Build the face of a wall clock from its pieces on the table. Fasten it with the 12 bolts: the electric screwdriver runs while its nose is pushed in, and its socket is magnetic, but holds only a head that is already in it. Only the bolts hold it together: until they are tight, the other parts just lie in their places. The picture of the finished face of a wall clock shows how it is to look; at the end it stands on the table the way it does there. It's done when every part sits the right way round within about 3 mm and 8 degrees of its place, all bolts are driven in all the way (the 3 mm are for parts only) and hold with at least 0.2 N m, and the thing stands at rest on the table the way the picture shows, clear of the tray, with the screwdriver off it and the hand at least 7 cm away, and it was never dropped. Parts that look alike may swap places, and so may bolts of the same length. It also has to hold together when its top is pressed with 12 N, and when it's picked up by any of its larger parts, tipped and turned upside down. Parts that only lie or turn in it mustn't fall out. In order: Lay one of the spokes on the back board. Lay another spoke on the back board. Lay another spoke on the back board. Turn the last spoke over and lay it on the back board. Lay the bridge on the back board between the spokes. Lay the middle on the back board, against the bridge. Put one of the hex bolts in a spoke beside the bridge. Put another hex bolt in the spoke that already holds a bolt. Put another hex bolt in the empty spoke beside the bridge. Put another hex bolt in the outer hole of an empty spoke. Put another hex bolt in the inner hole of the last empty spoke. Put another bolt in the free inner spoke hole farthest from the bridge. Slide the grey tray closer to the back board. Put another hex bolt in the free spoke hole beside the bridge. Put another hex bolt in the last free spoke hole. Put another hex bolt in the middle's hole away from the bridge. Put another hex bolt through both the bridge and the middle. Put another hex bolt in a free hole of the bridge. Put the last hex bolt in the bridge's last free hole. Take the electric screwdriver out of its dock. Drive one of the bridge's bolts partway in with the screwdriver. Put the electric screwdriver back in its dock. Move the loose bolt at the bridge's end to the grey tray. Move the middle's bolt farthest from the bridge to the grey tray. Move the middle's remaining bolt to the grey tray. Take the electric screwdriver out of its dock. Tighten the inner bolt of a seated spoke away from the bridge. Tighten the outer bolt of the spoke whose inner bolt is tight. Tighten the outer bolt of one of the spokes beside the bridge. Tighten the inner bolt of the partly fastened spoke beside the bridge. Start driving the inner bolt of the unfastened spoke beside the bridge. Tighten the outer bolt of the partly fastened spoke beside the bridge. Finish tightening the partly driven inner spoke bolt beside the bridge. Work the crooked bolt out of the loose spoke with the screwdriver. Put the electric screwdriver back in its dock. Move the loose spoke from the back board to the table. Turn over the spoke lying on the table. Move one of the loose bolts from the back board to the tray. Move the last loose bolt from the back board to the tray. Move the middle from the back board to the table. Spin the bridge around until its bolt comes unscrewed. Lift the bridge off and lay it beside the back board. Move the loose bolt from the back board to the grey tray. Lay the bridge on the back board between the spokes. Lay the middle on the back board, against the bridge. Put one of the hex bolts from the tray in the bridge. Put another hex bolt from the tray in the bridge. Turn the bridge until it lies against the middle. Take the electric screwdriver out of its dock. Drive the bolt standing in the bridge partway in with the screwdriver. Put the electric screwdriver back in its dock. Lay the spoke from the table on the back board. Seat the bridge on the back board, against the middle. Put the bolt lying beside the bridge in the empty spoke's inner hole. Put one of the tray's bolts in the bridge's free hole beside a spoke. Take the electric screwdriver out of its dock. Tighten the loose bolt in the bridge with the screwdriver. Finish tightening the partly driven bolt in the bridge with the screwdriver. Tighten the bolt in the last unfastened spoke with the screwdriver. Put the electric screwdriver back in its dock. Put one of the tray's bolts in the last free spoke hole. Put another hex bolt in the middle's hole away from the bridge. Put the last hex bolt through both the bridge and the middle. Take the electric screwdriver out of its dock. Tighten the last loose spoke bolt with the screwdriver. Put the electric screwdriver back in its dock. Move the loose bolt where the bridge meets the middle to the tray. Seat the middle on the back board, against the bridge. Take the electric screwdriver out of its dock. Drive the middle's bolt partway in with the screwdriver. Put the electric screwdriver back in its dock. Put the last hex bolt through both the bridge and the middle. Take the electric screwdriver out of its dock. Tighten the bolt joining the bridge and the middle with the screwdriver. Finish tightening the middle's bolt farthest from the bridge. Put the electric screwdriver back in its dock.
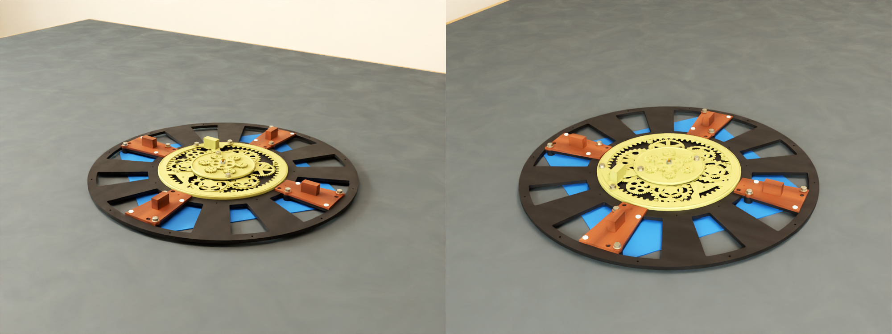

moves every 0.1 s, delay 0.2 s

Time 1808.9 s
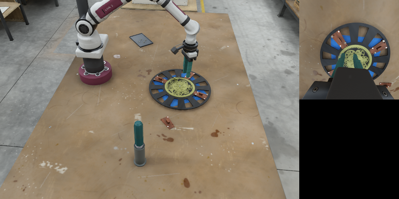C543 R549684492502600500534499406026

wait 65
R499500501500502500500
R497501503500507500500
R494501506500515500500
R492501509500525500500
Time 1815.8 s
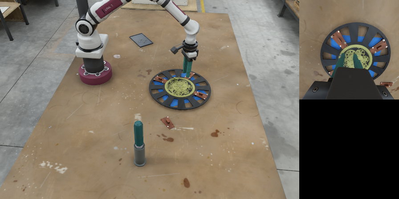C543 R549684493502600500532499405026

R489501511500531500500
R488502511500534500500
R488503511500533501497
R489505510500529501509
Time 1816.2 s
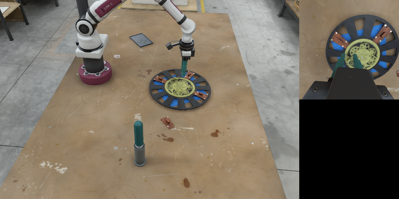C543 R545685496502600499501499400026

R492507507500520500500
R496508503501511500500
R498507501501505500500
hold
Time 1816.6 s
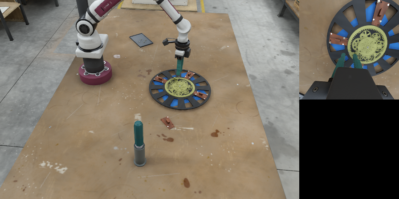C543 R541687500501600498461499408025

hold
hold
R501500500500500500503
hold
R500500500
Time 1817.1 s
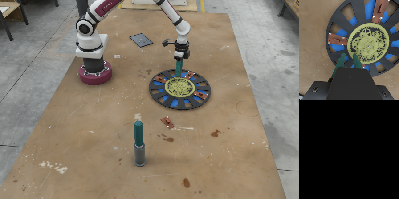C543 R540688500501600499457499410025

R500499500500500500497
hold
R500500500
hold
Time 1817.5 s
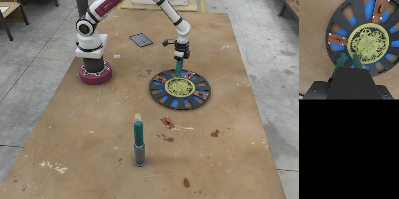C543 R540688500501600499457499410025

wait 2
R500500500500499500503
hold
R500500500500500500500
R500500500500501500497
hold
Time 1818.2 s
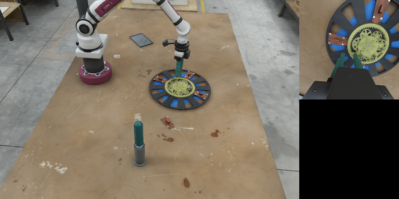C543 R540688500501600499458499409028

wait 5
R500500500500500500503
hold
hold
R500500500500500500497
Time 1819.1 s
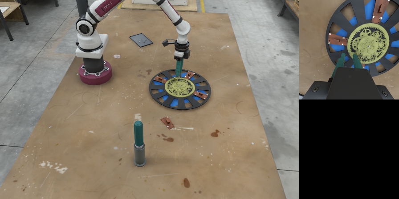C543 R540688500501600499457499410025

hold
hold
hold
hold
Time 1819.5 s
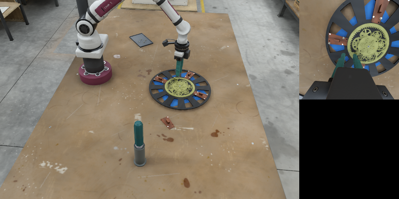C543 R540688500501600499457499410025

hold
hold
R500500500500500500503
hold
hold
R500500500500500500497
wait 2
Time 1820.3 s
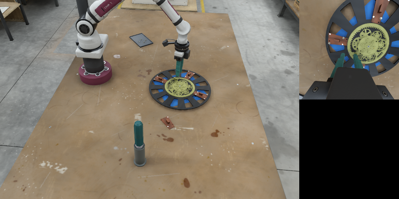C543 R540688500501600499457499410028

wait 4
R500500500500500500503
hold
hold
R500500500500500500497
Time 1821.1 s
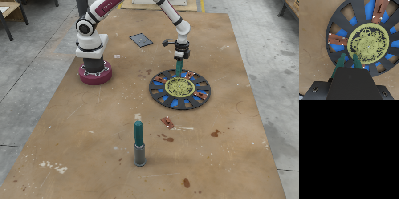C543 R540688500501600499457499410025

hold
hold
hold
hold
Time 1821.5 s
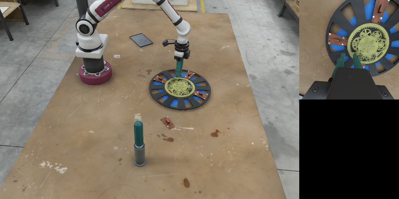C543 R540688500501600499457499410025

hold
hold
R500500500500500500503
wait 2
R500500500500500500497
R500502499
R500504499500499500497
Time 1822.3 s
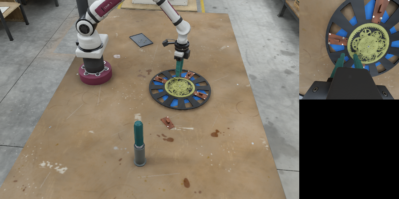C543 R540688500501600499457499410028

R500507500
R500509500500500500497
R500509500
R500507499500500500497
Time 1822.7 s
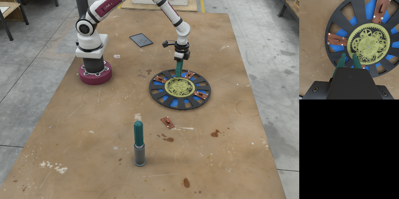C543 R540690500501600499458499409022

R500507500
R501507501500499500497
hold
R501508501501500499497
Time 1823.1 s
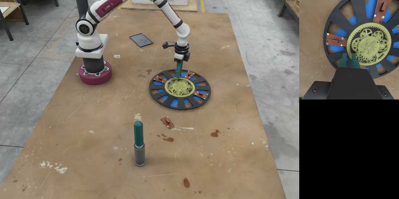C543 R540691499501600498457499410017

hold
R501507501501500499497
hold
R501508502502500499497
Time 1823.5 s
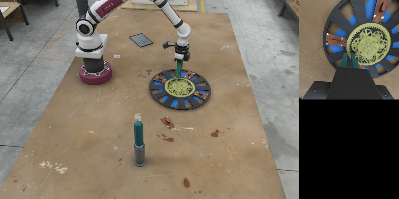C543 R540692499500600497457498410012

hold
R501507502501499498497
R500502501
hold
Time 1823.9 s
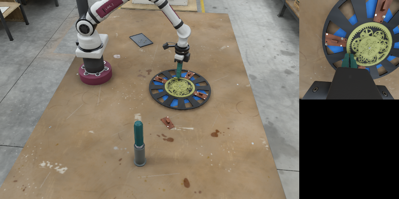C543 R540693499499600498457498410003

hold
hold
hold
hold
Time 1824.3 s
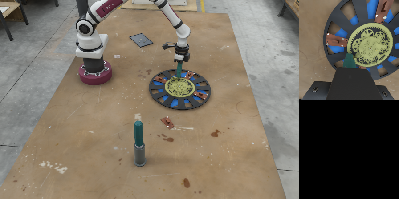C543 R541693500501600498458499409000

hold
hold
hold
hold
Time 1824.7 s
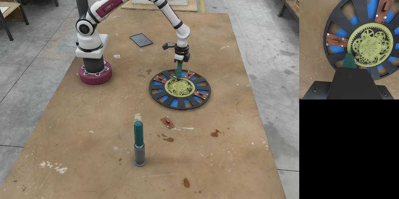C543 R541693500501600498458499409000

hold
hold
hold
hold
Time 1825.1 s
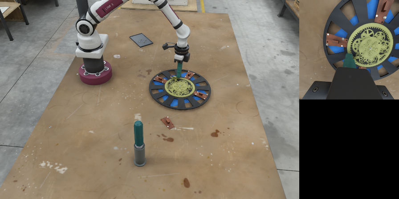C543 R541693500501600498458499409000

hold
hold
hold
hold
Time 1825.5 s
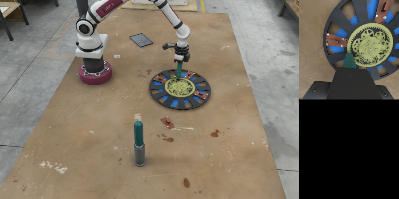C543 R541693500501600498458499409000

hold
hold
hold
hold
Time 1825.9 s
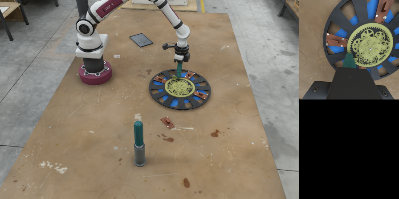C543 R541693500501600498458499409000

hold
hold
hold
hold
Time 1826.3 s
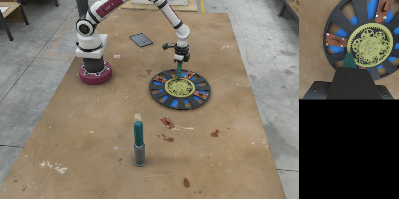C543 R541693500501600498458499409000

hold
hold
hold
hold
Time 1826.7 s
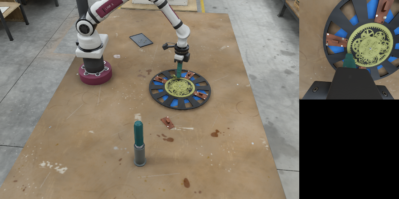C543 R541693500501600498458499409000

hold
hold
hold
hold
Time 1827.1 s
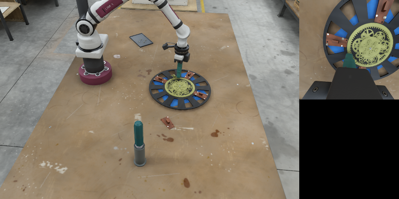C543 R541693500501600498458499409000

hold
hold
hold
hold
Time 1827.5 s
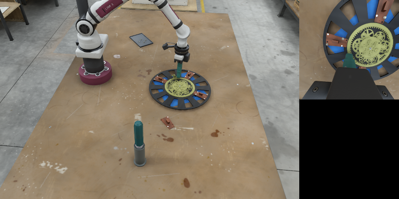C543 R540693500501600498458499409000

hold
hold
hold
hold
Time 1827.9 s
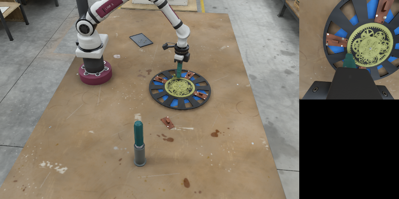C543 R540693500501600498458499409000

hold
hold
hold
hold
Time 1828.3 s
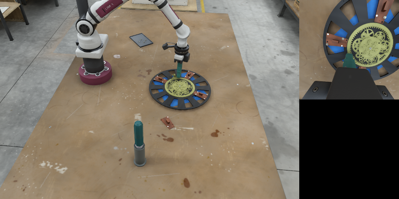C543 R540693500501600498458499409000

hold
hold
hold
hold
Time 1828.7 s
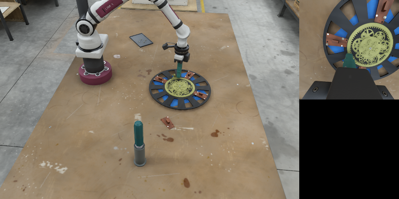C543 R540693500501600498458499409000

hold
hold
hold
hold
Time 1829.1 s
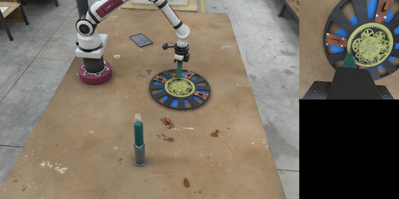C543 R540693500501600498458499409000

hold
hold
hold
hold
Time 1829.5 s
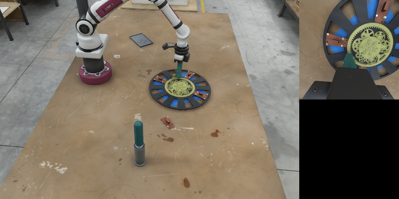C543 R540693500501600498458499409000

hold
hold
hold
hold
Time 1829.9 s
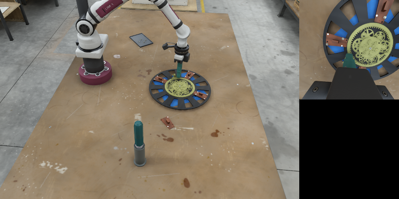C543 R540693500501600498458499409000

hold
hold
hold
hold
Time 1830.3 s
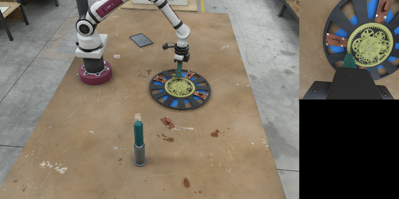C543 R540693500501600498458499409000

hold
hold
hold
hold
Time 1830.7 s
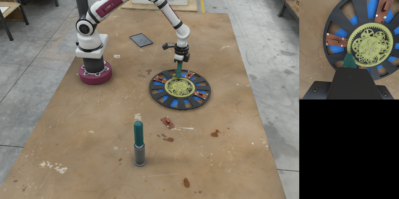C543 R540693500501600498458499409000

hold
hold
hold
hold
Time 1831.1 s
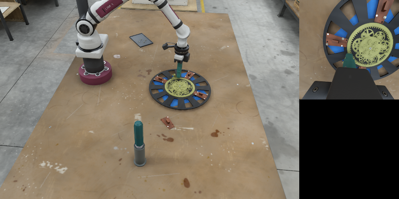C543 R540693500501600498458499409000

hold
hold
hold
hold
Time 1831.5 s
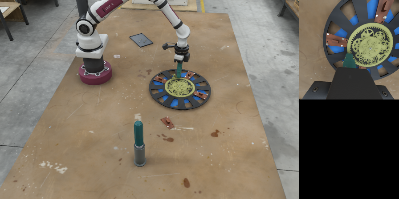C543 R540693500501600498458499409000

R500501500
hold
R500501500
R500500500
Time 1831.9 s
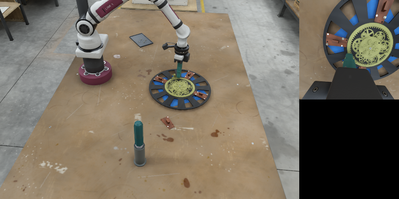C543 R540693500501600498458499409000

hold
hold
R500500500
R500499500
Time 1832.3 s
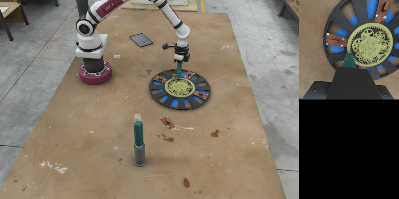C543 R540693500501600498458499409000

hold
hold
R500499500
hold
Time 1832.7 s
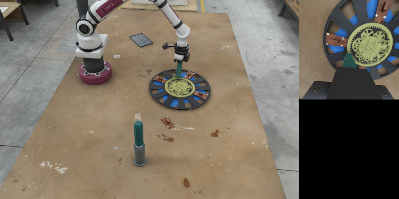C543 R540693500501600498458499409000

R500499500
R500499500
R500498500
R500498500
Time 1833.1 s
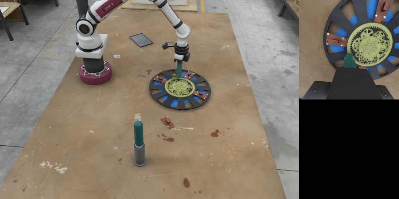C543 R540692500501600498458499409000

R500497500
R501497500
R500496500
R500495500
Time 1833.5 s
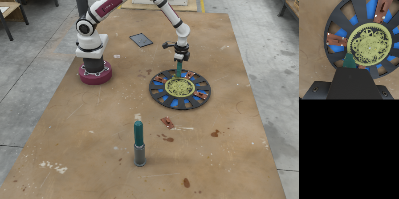C543 R540691500501600498458499409000

R500493500
R500492500
hold
R500498500
